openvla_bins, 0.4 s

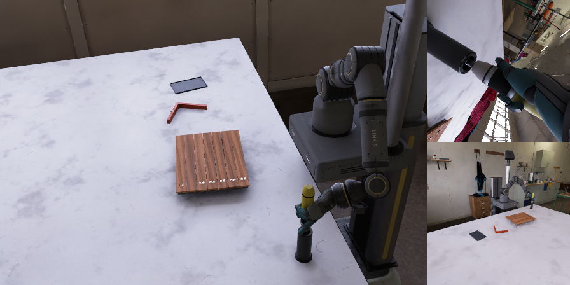R 206 168 1232, -67 -2 74, -63 53 -56, 0, tips 57 80 65, 17 26 62, 4 23 52. Base. Camera 1802, -6 -80 -59

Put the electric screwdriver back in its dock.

129 134 133 128 128 128 0 128 128 128 128 128 128 128 128 128 128 128 128
